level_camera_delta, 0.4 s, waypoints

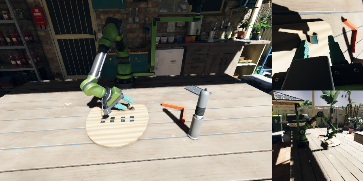R -56 370 548, 64 66 39, 71 -71 4, 47. Camera 422, -1 47 88, 100 2 0

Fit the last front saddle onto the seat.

R504503500500500500492
